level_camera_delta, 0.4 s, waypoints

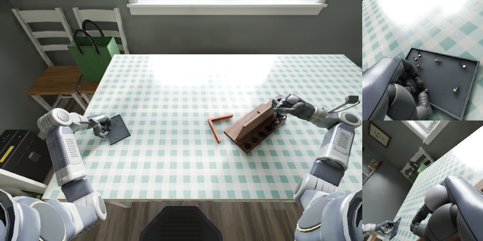R 353 420 391, -99 1 -15, -15 0 99, 0, tips 16 22 124, 21 28 115, 7 42 75, -10 38 74, -22 37 73. L -341 597 377, 16 98 -10, -15 -8 -99, 2, tips 18 -34 105, 18 -60 108, 6 -43 74, -10 -41 66, -21 -39 59. Base. Head 0 53. Camera 597, 0 80 60, 100 0 0

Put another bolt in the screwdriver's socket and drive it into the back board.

R500505501499500501500t509525492i503484485m500500496r500502492l501503487 L500503500500500500502t499502502i500500500m500500500r500500500l500500500 B500500500
